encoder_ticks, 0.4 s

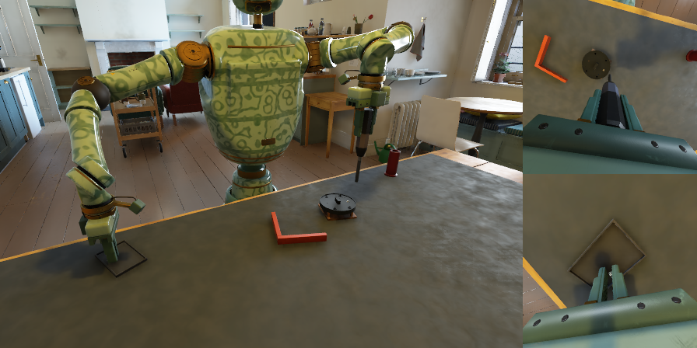R joints 47 77 -66 78 105 -73 121, 396 -568 778, 0 0 -100, 98 -19 0, 10. L joints 113 30 -104 98 133 -99 95, 489 121 1017, -1 0 -100, 2 100 0, 32. Torso joints 311. Base. Camera 1074 -507 1252, -81 42 -41, 46 89 -1
2584,2924,1296,2939,3243,1215,3426,10,3336,2385,870,3164,3563,918,3133,32,311,0,0,2048

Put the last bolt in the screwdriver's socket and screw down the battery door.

2579,2918,1295,2928,3241,1223,3418,10,3338,2384,870,3163,3565,917,3133,0,311,0,0,2048
